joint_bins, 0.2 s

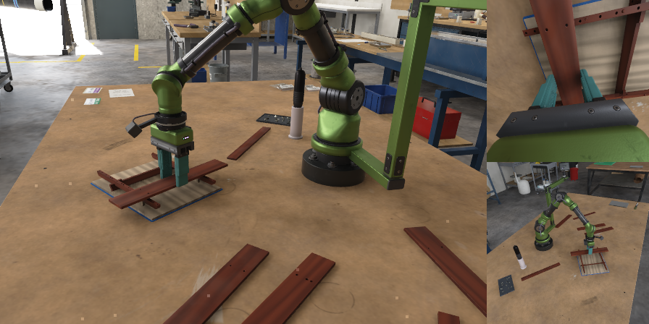R joints -31 36 -32 102 9 57 118, 427 50 51, 0 1 -100, 57 -82 0, 47. Camera 472 911 459, -22 -89 -40, -97 23 2

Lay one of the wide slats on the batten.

128 129 129 127 129 127 129 104
